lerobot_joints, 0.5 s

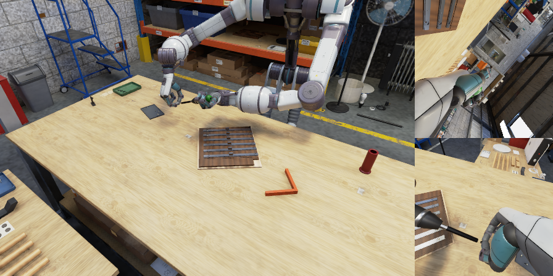R joints 22 60 -8 109 62 -80 44, 562 -428 137, -31 36 -88, 88 -25 -41, 0, tips 24 49 133, 28 65 136, 9 54 84. L joints 64 4 -96 87 -70 -83 -93, 625 -255 295, 44 -26 86, -90 -5 44, 0, tips 85 -117 98, 31 -60 103, 7 -55 95. Torso joints 522. Base. Camera 1591 313 844, -70 -39 -60, -47 88 -3
{"right_j1.pos": 22.1, "right_j2.pos": 59.6, "right_j3.pos": -7.9, "right_j4.pos": 109.0, "right_j5.pos": 62.4, "right_j6.pos": -80.1, "right_j7.pos": 44.3, "right_grip.pos": 0, "right_thumb_x.pos": 24.0, "right_thumb_y.pos": 49.5, "right_thumb_z.pos": 133.4, "right_index_x.pos": 27.8, "right_index_y.pos": 64.8, "right_index_z.pos": 135.5, "right_middle_x.pos": 9.0, "right_middle_y.pos": 54.2, "right_middle_z.pos": 83.8, "left_j1.pos": 64.0, "left_j2.pos": 4.0, "left_j3.pos": -96.1, "left_j4.pos": 87.3, "left_j5.pos": -69.6, "left_j6.pos": -82.6, "left_j7.pos": -93.1, "left_grip.pos": 0, "left_thumb_x.pos": 84.8, "left_thumb_y.pos": -117.0, "left_thumb_z.pos": 97.9, "left_index_x.pos": 31.4, "left_index_y.pos": -60.2, "left_index_z.pos": 103.1, "left_middle_x.pos": 6.8, "left_middle_y.pos": -55.2, "left_middle_z.pos": 94.6, "t1.pos": 521.5, "forward.pos": 0.0, "left.pos": 0.0, "turn_left.pos": 0.0}

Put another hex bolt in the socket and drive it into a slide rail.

{"right_j1.pos": 22.4, "right_j2.pos": 59.4, "right_j3.pos": -8.0, "right_j4.pos": 109.0, "right_j5.pos": 62.7, "right_j6.pos": -80.4, "right_j7.pos": 44.5, "right_grip.pos": 0, "right_thumb_x.pos": 24.3, "right_thumb_y.pos": 51.9, "right_thumb_z.pos": 131.7, "right_index_x.pos": 27.8, "right_index_y.pos": 63.8, "right_index_z.pos": 135.5, "right_middle_x.pos": 8.9, "right_middle_y.pos": 54.2, "right_middle_z.pos": 84.3, "left_j1.pos": 64.0, "left_j2.pos": 4.0, "left_j3.pos": -96.0, "left_j4.pos": 87.5, "left_j5.pos": -69.4, "left_j6.pos": -82.6, "left_j7.pos": -93.2, "left_grip.pos": 0, "left_thumb_x.pos": 82.6, "left_thumb_y.pos": -117.8, "left_thumb_z.pos": 98.4, "left_index_x.pos": 31.5, "left_index_y.pos": -59.7, "left_index_z.pos": 100.3, "left_middle_x.pos": 6.8, "left_middle_y.pos": -55.8, "left_middle_z.pos": 91.3, "t1.pos": 521.6, "forward.pos": 0.0, "left.pos": 0.0, "turn_left.pos": 0.0}
